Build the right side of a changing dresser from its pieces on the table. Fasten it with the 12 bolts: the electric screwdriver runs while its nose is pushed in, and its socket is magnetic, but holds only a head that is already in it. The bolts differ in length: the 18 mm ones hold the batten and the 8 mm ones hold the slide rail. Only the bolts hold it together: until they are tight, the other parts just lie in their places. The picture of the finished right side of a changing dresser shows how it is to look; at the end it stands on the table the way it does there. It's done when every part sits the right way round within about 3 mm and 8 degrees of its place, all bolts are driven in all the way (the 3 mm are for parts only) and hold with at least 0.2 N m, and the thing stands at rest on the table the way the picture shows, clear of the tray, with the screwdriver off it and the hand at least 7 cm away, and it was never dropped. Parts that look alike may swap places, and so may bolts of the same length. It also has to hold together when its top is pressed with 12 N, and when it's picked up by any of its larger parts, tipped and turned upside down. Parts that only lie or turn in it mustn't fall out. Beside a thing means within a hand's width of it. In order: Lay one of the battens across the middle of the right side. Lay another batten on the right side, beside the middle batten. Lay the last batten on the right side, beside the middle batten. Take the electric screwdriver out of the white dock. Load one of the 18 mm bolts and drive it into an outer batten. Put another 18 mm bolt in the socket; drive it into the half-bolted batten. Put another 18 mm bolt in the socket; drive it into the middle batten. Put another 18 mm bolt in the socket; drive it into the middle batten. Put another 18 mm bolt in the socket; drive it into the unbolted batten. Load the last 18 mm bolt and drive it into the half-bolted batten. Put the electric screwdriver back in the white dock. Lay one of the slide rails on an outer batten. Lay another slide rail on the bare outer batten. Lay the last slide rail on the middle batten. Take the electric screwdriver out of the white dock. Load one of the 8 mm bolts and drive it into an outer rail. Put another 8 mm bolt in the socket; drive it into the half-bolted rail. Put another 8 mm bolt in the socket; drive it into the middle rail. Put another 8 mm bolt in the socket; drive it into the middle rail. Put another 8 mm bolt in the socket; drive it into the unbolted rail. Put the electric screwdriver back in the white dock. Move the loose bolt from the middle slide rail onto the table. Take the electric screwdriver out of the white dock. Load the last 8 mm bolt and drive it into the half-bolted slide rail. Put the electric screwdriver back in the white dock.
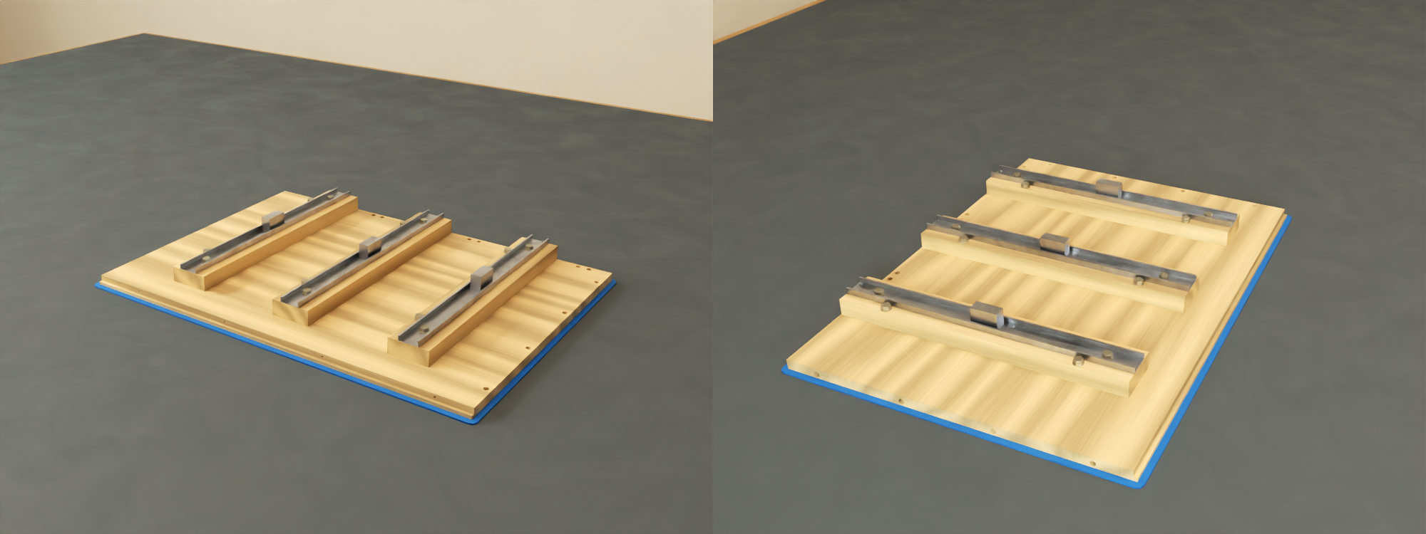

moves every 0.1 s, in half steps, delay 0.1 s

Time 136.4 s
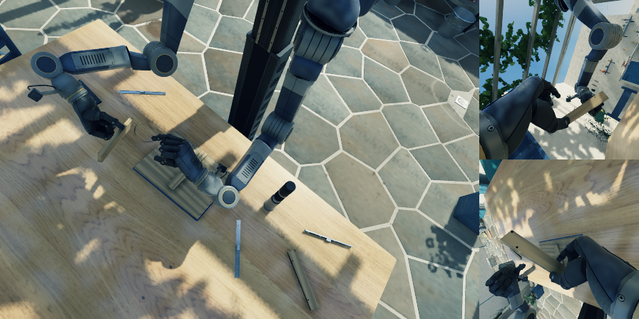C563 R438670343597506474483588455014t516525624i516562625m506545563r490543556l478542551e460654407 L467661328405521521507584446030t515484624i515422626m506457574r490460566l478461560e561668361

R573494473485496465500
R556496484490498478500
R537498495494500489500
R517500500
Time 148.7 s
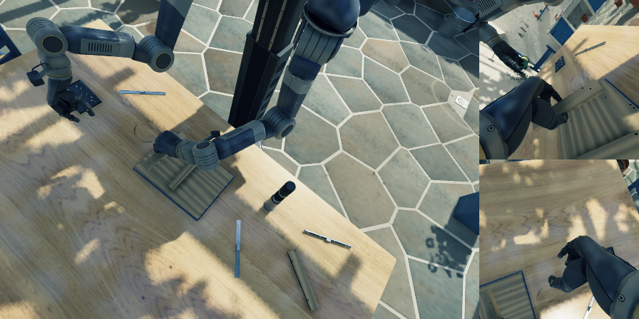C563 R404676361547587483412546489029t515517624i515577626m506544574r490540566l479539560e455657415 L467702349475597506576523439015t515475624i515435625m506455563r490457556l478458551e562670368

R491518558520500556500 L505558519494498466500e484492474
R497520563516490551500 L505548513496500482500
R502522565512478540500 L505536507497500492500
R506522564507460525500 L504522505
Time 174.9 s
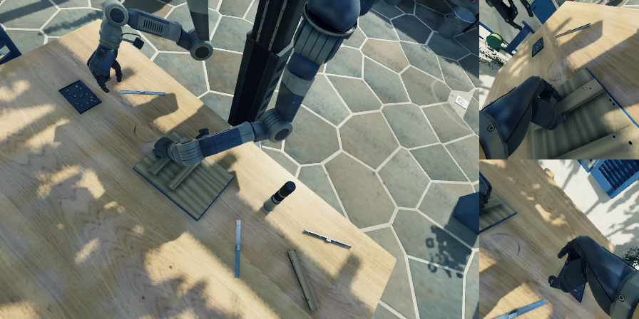C563 R414688403500600500450500413029t515517624i515577626m506544574r490540566l479539560e489671450 L467720353497600502580504440014t515474624i519435626m506455563r490457556l478458552e559669363

Lt500501500i498500500m500500499r500499499l500500499
Lt501503500i500498500
Lt501504500i500497500
Lt501504500i500496499
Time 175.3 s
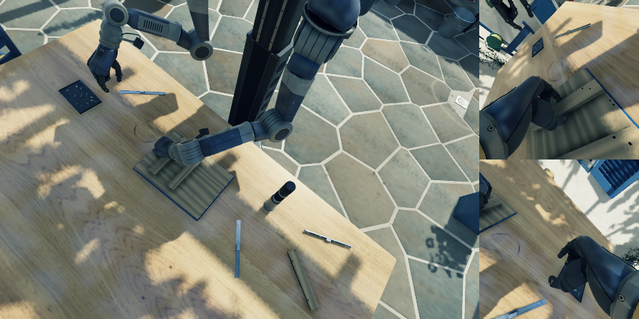C563 R414688403500600500450500413029t515517624i515577626m506544574r490540566l479539560e489671450 L467720353497600502580504440017t514476624i515433626m506455563r490457556l478458551e559669363

Lt501509501i500491500m500501504r500502503l501501503
L503500501t501510501m500501506r500503504
Lt501510501m500499507r500502507l501502506
Lt501508500m500500506r500501506l500502505
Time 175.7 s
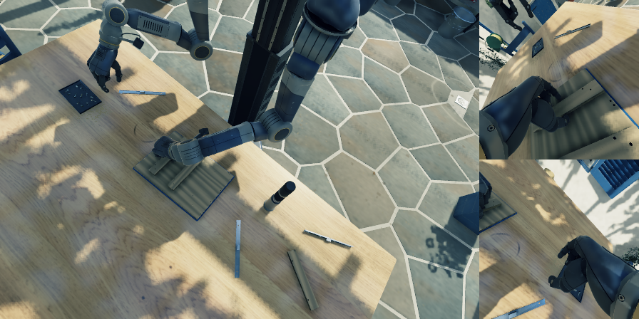C563 R414688403500600500450500413028t515517624i515577626m506544574r490540566l479539560e489671450 L467720354497600502580504440027t515482624i515425626m506456567r490459559l479459554e559669363

Lt500506500m500500505r500500505l500501505
Lm500501504r500500503
Lt500503500
Lt500502500r500500501
L502498499t500501500
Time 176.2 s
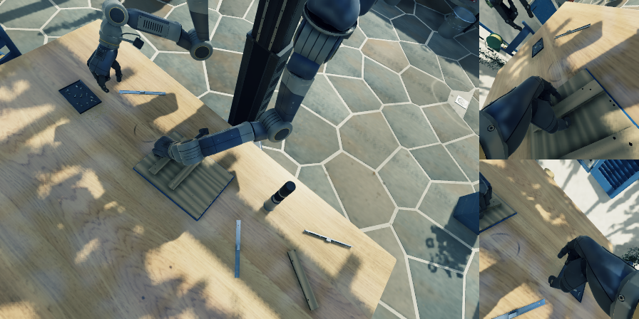C563 R414688403500600500450500413028t515517624i515577626m506544574r490540566l479539560e489671450 L467720354497600502580504440031t515487624i515424626m506457574r490460565l479461559e559669363

L502488499
L502476499t500499500i500499500
L508456497t500497500
L514434493500498500500t500496500
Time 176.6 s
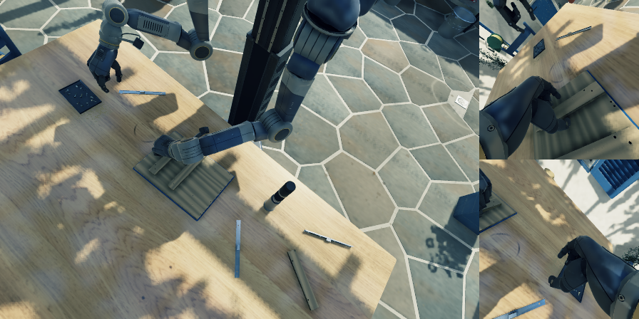C563 R414688403500600500450500413028t515517624i515577626m506544574r490540566l479539560e489671450 L467717353497600502580504440032t515487624i515424626m506457574r490460566l479461559e559669363

L525424480498494501500
L538424469496490501500
L551432458496486499500
L558442449494484500500
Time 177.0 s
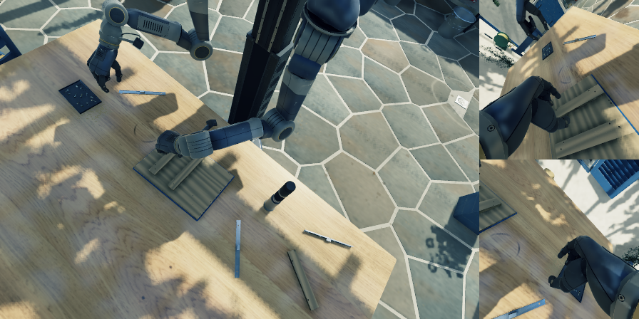C563 R414688403500600500450500413028t515517624i515577626m506544574r490540566l479539560e489671450 L474700348495600500583504444029t515483624i515423626m506457574r490460566l479461559e561669364

L566450442494484500500
L571456438493482498500
L573462437493482498500
L572468436494482500500
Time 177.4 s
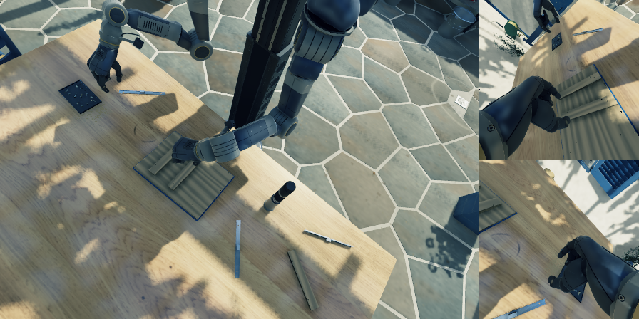C563 R414688403500600500450500413028t515517624i515577626m506544574r490540566l479539560e489671450 L488689335496600494590501456029t515483624i515423626m506457574r490460566l479461559e565670368

L574474433492482501500
L574480433491484499500
L576482434493484498500
L576484434494482500500
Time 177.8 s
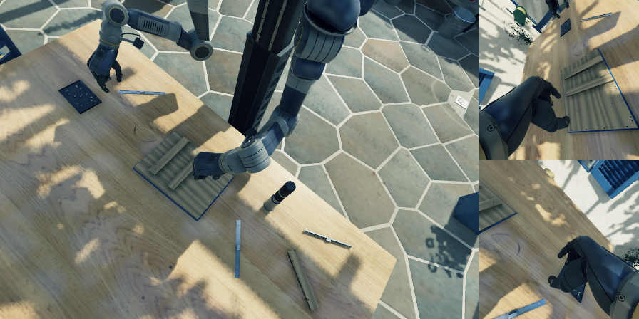C563 R414688403500600500450500413028t515517624i515577626m506544574r490540566l479539560e489671450 L505684319496599487595500468029t515483624i515423626m506457574r490460566l479461559e566670369

L576488434494482500500
L574492435494484500500e516496479
L574494433494484500500
L575498432493484498500
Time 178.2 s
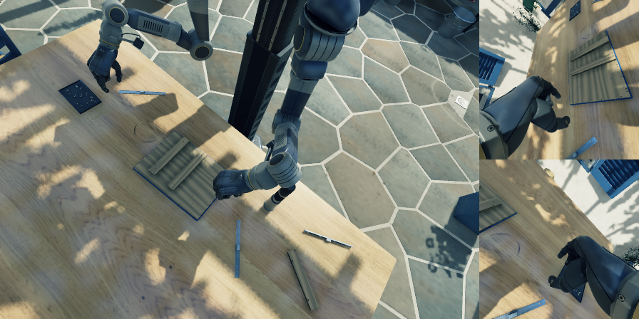C563 R414688403500600500450500413028t515517624i515577626m506544574r490540566l479539560e489671450 L521682304497598483598499481029t515483624i515423626m506457574r490460566l479461559e569670366

L574502435492484501500
L574504435492484501500
L575504432494482500500
L575508432494482500500
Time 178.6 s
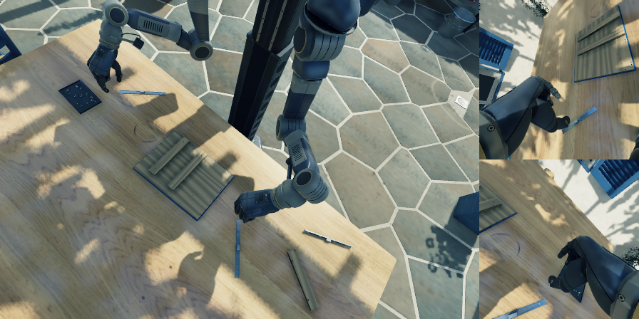C563 R414688403500600500450500413028t515517624i515577626m506544574r490540566l479539560e489672450 L538682289500597477600499494029t515483624i515423626m506457574r490460566l479461559e572668361

L574512435491484499500
L572514436491484499500
L573518437492482501500
L573522437492482501500
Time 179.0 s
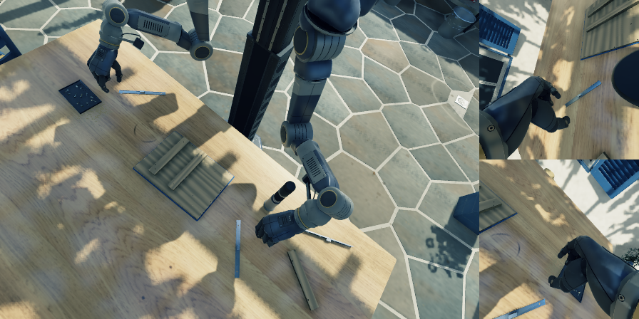C563 R414688403500600500450500413028t515517624i515577626m506544574r490540566l479539560e489672450 L555685273502596473600499507029t515483624i515423626m506457574r490460566l479461559e575666355

L571530438492482501500
L569536439491482499500
L566542442491482499500
L563548445492480501500
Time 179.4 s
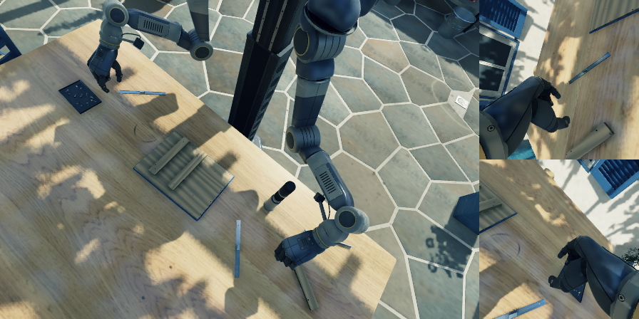C563 R414688403500600500450500413028t515517624i515577626m506544574r490540566l479539560e489672450 L571693259506595468598501521029t515483624i515423626m506457574r490460566l479461559e579663350

L555554452492484501500
L547556460493488498500
L532544471496490499500
L520528484
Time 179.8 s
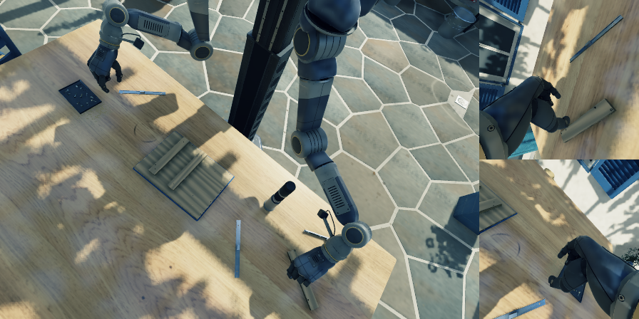C563 R414688403500600500450500413028t515517624i515577626m506544574r490540566l479539560e489672450 L583705248509593465595502532029t515483624i515423626m506457574r490460566l479461559e582659344

L509514495497498499500
hold
hold
hold
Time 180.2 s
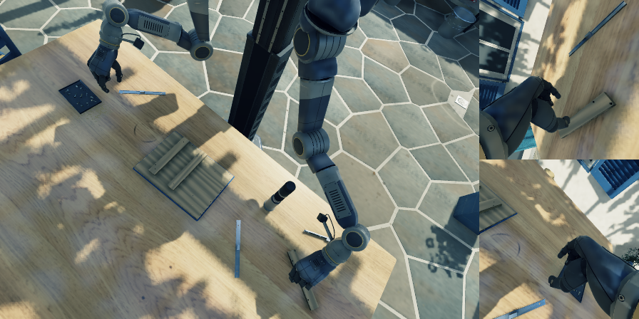C563 R414688403500600500450500413028t515517624i515577626m506544574r490540566l479539560e489672450 L585708246510593464594503533029t515483624i515423626m506457574r490460566l479461559e582658343

hold
B500503500
B501513500
B501526499
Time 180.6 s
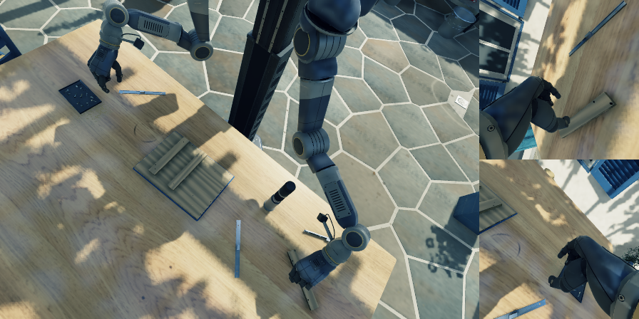C563 R415688403500600500450500413028t515517624i515577626m506544574r490540566l479539560e489672450 L585708246510593464594502533029t515483624i515423626m506457574r490460566l479461559e583658342

B501533499
B501530499
B501518500
hold
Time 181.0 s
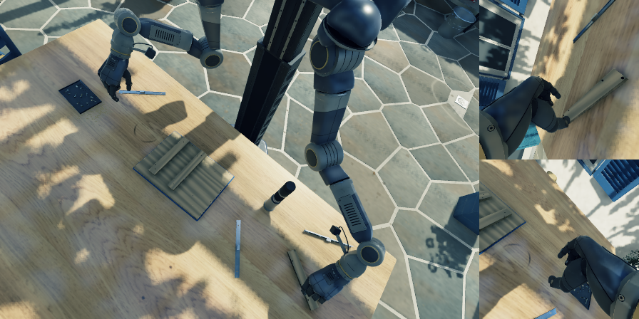C563 R426687393499600501450500413028t515517624i515577626m506544574r490540566l479539560e498672442 L595709236510593464594503533029t515483624i515423626m506457574r490460566l479461559e592658334

hold
hold
hold
hold
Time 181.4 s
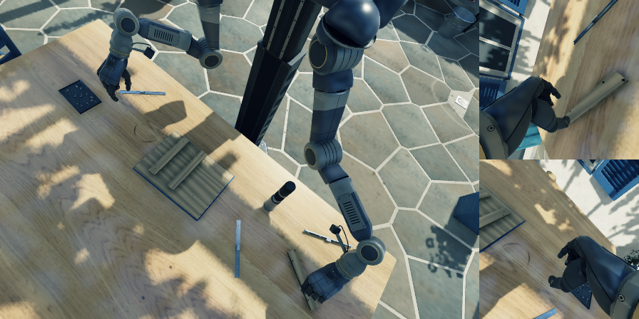C563 R424688395500600500450500413028t515517624i515577626m506544574r490540566l479539560e499672441 L593707238511593464594502533029t515483624i515423626m506457574r490460566l479461559e592659334

hold
hold
hold
hold
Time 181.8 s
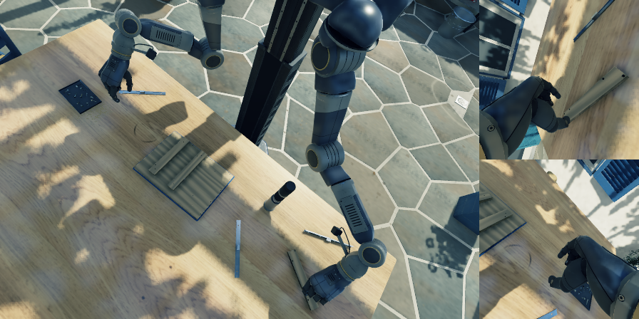C563 R425688394500600500450500413028t515517624i515577626m506544574r490540566l479539560e499672441 L595708237510593464594503533029t515483624i515423626m506457574r490460566l479461559e593658333

hold
hold
hold
hold
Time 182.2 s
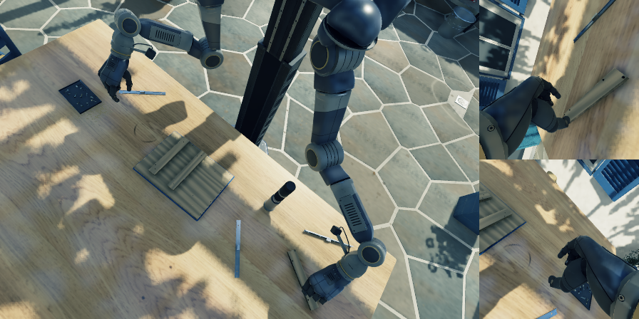C563 R425688394500600500450500413028t515517624i515577626m506544574r490540566l479539560e499672441 L595708237510593464594502533029t515483624i515423626m506457574r490460566l479461559e593658333

hold
hold
hold
L501498502
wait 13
L499500503
L499510504
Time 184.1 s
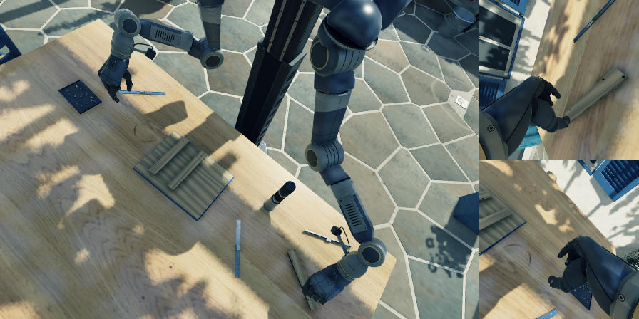C563 R425688394500600500450500413028t515517624i515577626m506544574r490540566l479539560e499672441 L595708237510593464594502533029t515483624i515423626m506457574r490460566l479461559e593658333

L500524506
L498540507
L498550507
L498548507
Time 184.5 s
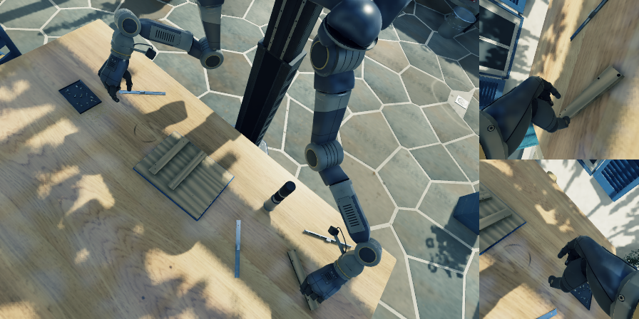C563 R425688394500600500450500413028t515517624i515577626m506544574r490540566l479539560e499672441 L594714238510593464594502533029t515483624i515423626m506457574r490460566l479461559e592658333

L499536504
L499520503
L501508502
hold
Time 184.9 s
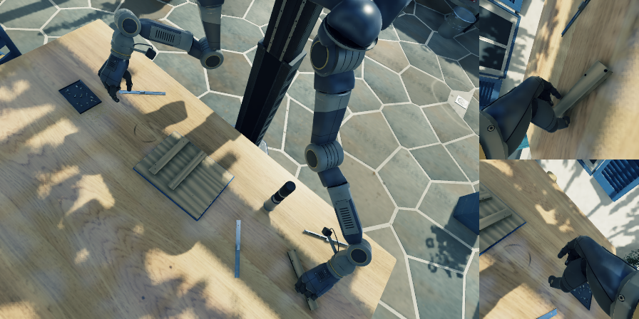C563 R425688394500600500450500413028t515517624i515577626m506544574r490540566l479539560e499672441 L594722238510593464594503533029t515483624i515423626m506457574r490460566l479461559e592658333

hold
Li500502499
Lt501496500i500506500
Lt500496500
Lt500496500i500504500
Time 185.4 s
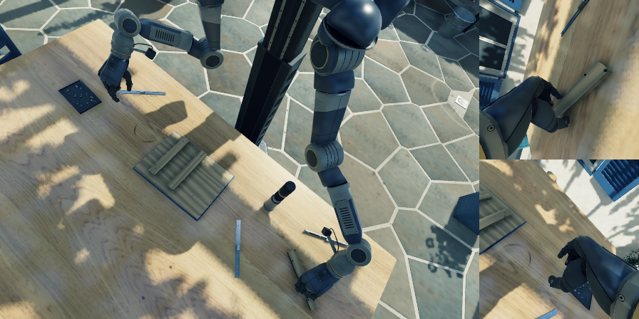C563 R425688394500600500450500413028t515517624i515577626m506544574r490540566l479539560e499672441 L594722238511593464594502533027t515483624i515426625m506457574r490460566l479461559e592658333

Lt501496500i500506500
Lt501496500
Lt501495500i500505500
Lt501495500i500506500
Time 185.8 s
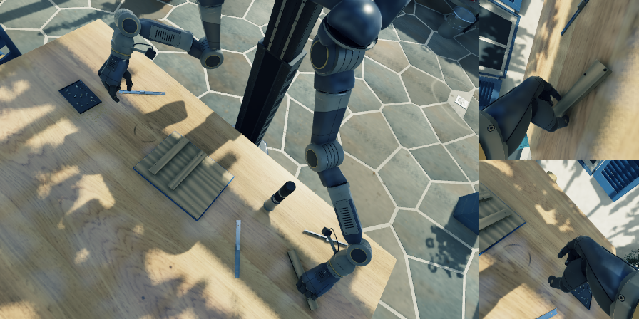C563 R425688394500600500450500413028t515517624i515577626m506544574r490540566l479539560e499672441 L595722238511593464594502533022t514481624i515432626m506457574r490460566l479461559e592658333

Lt501494500i500501500
Lt501494500
Lt501494500
Lt501497500
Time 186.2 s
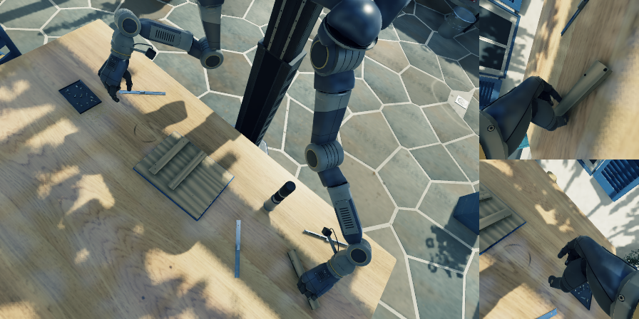C563 R425688394500600500450500413028t515517624i515577626m506544574r490540566l479539560e499672441 L595722238511593464594502533018t514478625i515434626m506456574r490460566l479461559e592658333

Lt502492499i501509498m500500499r500500499
Lt503486496i502516495m500500497r500500497l500500497
L499502503t503480494i503520493l501500497
Li503517494m500500497r500500497
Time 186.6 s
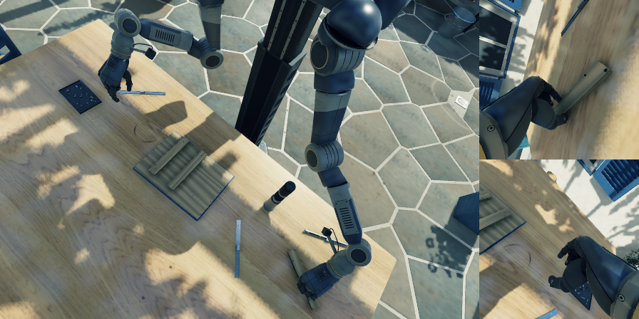C563 R425688394500600500450500413028t515517624i515577626m506544574r490540566l479539560e499672441 L595722238511593464594502533014t514476625i516437625m506456573r490460565l479461559e592658333

Lm500500497r500500497l501499498
Lt503481495m500500497l500500498
Lm500500497r500500497l500500498
Lm500500497l500500498
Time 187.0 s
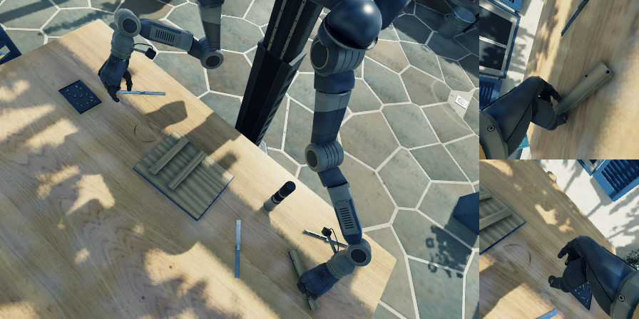C563 R425688394500600500450500413028t515517624i515577626m506544574r490540566l479539560e499672441 L594722238510593464594502533013t514475624i517437625m506456568r490460561l479460555e592658332

Lm500500497r500499497l500499498
Lm500500497l500499498
Lm500500497r500499498l500499498
Lt504481495m500499498r500499498
Ll500499499
Lm500499499r500499499
Lr499499499
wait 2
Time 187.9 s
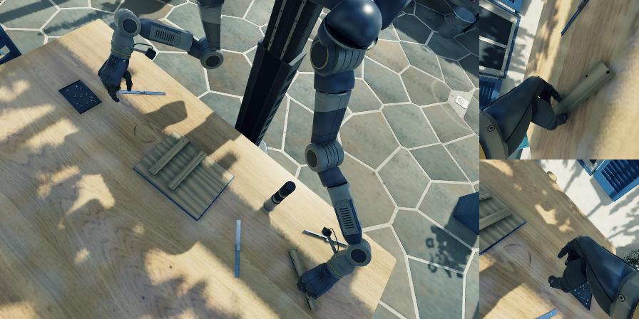C563 R425688394500600500450500413028t515517624i515577626m506544574r490540566l479539560e499672441 L594722238510593464594502533014t514475624i517437625m506455563r489457556l478458551e592658332

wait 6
Li501517495
hold
Lt505481495
Li503517494
hold
hold
hold
hold
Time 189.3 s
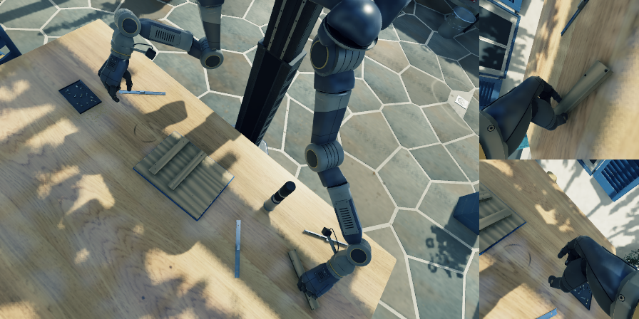C563 R425688394500600500450500413028t515517624i515577626m506544574r490540566l479539560e499672441 L594722238511593464594502533014t514475624i515437625m506455562r489457556l478458551e592658332

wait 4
R501498502t500499500i500501499 L499500503
R503488497496496501500 L499496503
R505476492491488503500i500501500 L499490503
R507460485481478505500 L498472505
R511448477472468506500 L496452506500502500500t502480495
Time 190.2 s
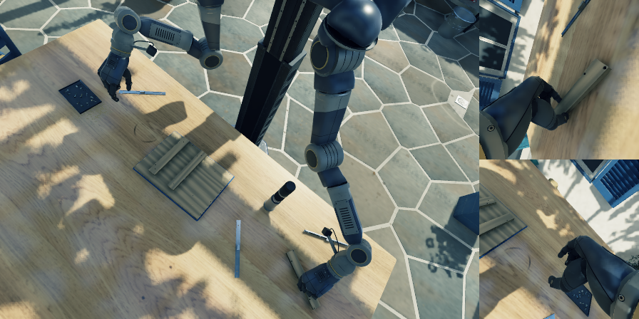C563 R425685393498600497454497411030t515516624i515578625m506544574r490540566l479539560e498672441 L594722238510593464594502533014t516475624i516438625m506455562r489457556l478458551e592658333

R513444472467458508500 L483440512504504501500t501480495
R514444467460452508500 L468438524511508500500
R514446463458452509500 L449442535520516501500
R515448459458452509500 L435448543529524502500t501481495
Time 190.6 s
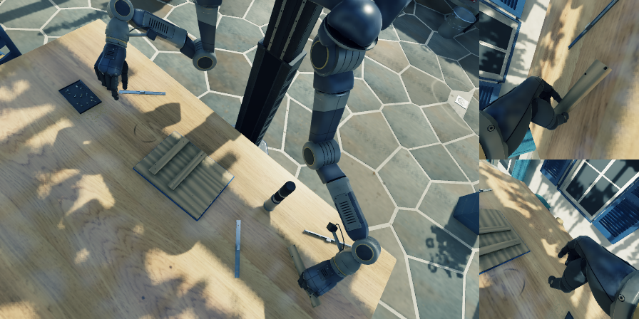C563 R429671384498595468488468406030t515516624i515578626m506544574r490540566l479539560e493672438 L589708242508595469596501528014t516475624i515437625m506455562r489457556l478458551e591660335

R517454453460452508500 L428452547533526503500
R518458451460452508500 L425454551537524503500t501481495
R520462450458452509500 L424458553539518503500i503518494
R520466448458452509500 L423458551538510499500
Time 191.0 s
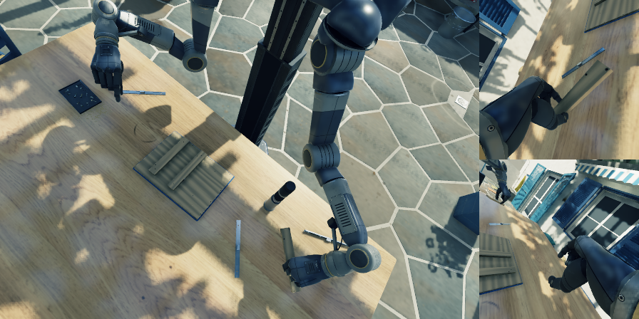C563 R433661372509581442524441423030t515516624i515578626m506544574r490540566l479539560e485671434 L573699253503600493599498510014t515475624i515437625m506455562r489457556l478458551e589658331

R518472445459452511500 L423460551537502497500t501481495
R519478442459452511500 L423462551537494495500
R520488444460452508500 L421466552537488491500
R520496444460452508500 L421470552537484491500
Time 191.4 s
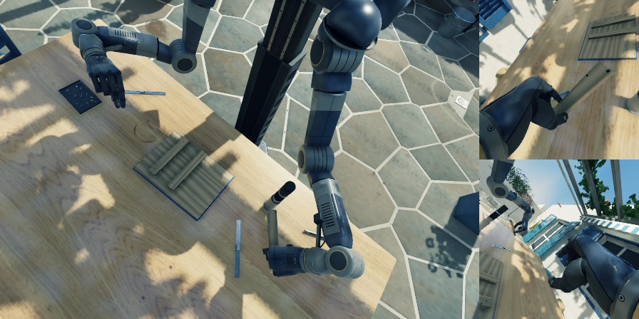C563 R438654358529561426552425459030t515516624i515578626m506544574r490540566l479539560e475668428 L555690265506598521599492510014t514474624i516437625m506455562r489457556l478458551e584656328

R519508446463456509500 L421470552535482492500
R518518451467462508500e449470470 L422468554535482490500
R515518465477474506500 L420468555536482489500
R510516480489486504500e473484491 L420470555537482491500
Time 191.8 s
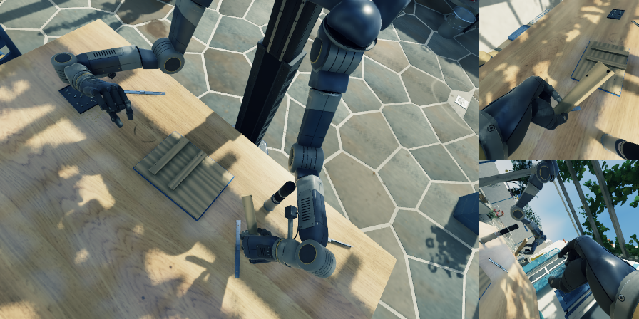C563 R443656346550543425563423498030t515516624i515578626m506544574r490540566l479539560e464662420 L538684278509588547596480519014t514474624i516437625m506455562r489457556l478458551e576656327

R505508492496494501500 L422474554535484492500
R503502501 L422476554535484490500e468494499
L422474554535482490500
L424474555535482490500
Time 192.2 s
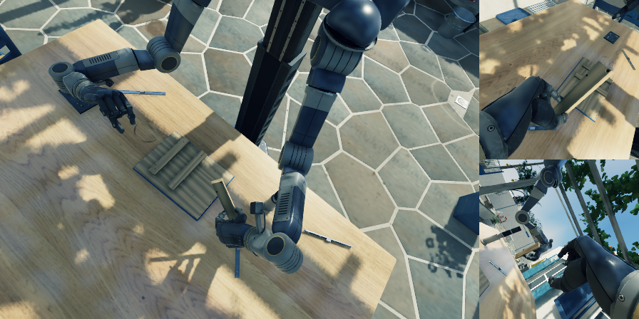C563 R444658344553541426564423503030t515516624i515578626m506544574r490540566l479539560e461660419 L522678289509573568592468523014t514474624i516437625m506455562r489457556l478458551e568656327

L422476556537482491500
L422480554537482491500
R501498502 L422482556535482490500
L423482558535482490500
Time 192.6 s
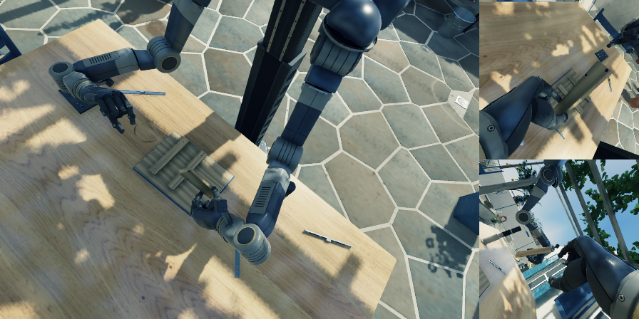C563 R444658344553541426564423503030t515516624i515578626m506544574r490540566l479539560e461660419 L502672303502548588585453524014t514474624i516437625m506455562r489457556l478458551e559655329

L423484558536482489500
L425486557539482490500
L425488557539482490500
L423492558538480488500
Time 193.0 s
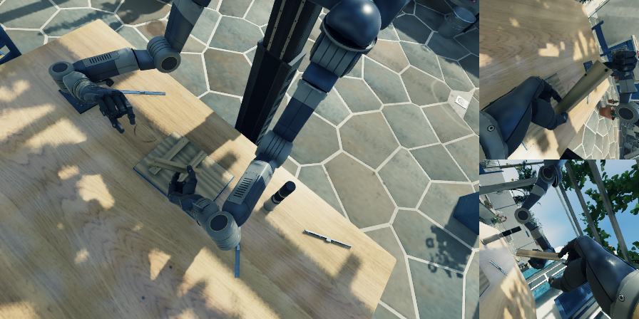C563 R444658344553541426564423503030t515516624i515578626m506544574r490540566l479539560e461660419 L484667316493521597577440519014t514474624i516437625m506455562r489457556l478458551e552656334

L424494559540480488500
L426498559540480488500
L429506557536480489500
L436512553531484491500
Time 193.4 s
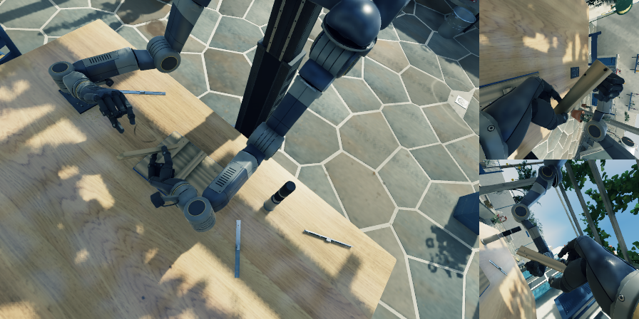C563 R444658344553541426564423503030t515516624i515578626m506544574r490540566l479539560e461660419 L466666329479493598569428509014t514474624i516437625m506455562r489457556l478458551e546658341

L456510537519490495500
L474506522510494498500
L491504510504496499500
L499500503
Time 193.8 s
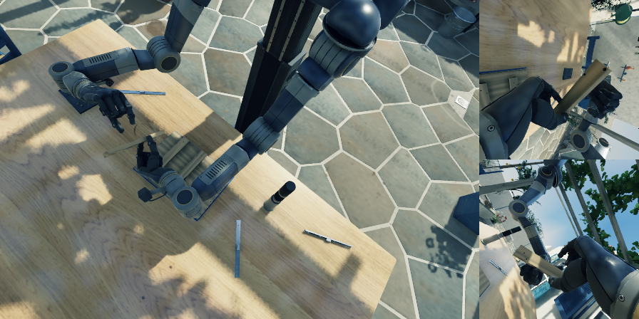C563 R444658344553541426564423503030t515516624i515578626m506544574r490540566l479539560e461660419 L456668336472481594565424504014t514474624i516437625m506455562r489457556l478458551e543659346

Lt501482495
hold
hold
hold
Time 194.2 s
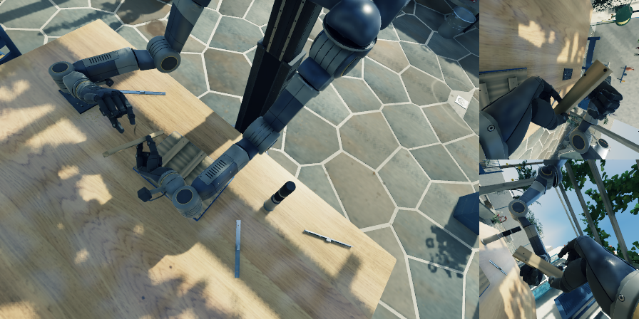C563 R444658344553541426564423503030t515516624i515578626m506544574r490540566l479539560e461660419 L456668336472481594565424504014t514474624i516437625m506455562r489457556l478458551e543659346

Lt502482495
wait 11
Lt503482495
hold
hold
R507502495 Lt502482495
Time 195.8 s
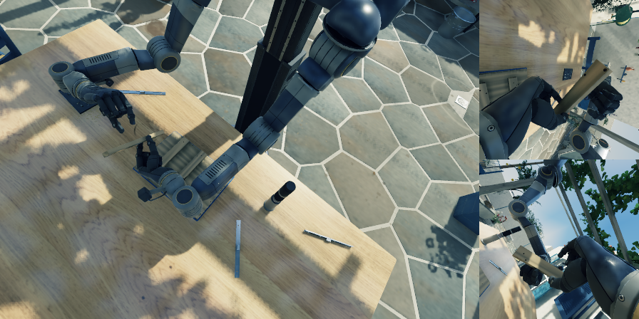C563 R444658344553541426564423503030t515516624i515578626m506544574r490540566l479539560e461660419 L456668336472481594565424504014t514474624i516437625m506455562r489457556l478458551e543659346

R513504489
R522508479
R526510472
R524512472
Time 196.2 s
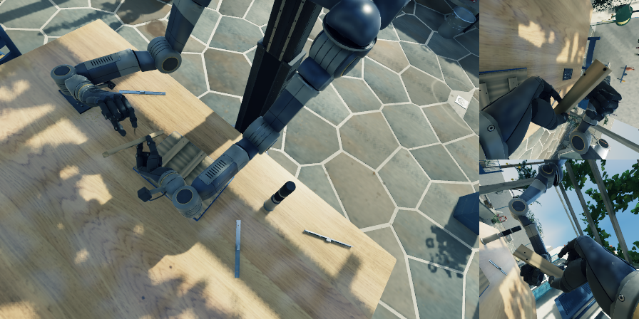C563 R446659342553541426564423503030t515516624i515578626m506544574r490540566l479539560e462660418 L456668336472481594565424504014t514475624i516437625m506455562r489457556l478458551e543659346

R521512475
R515508484
R510504492
hold
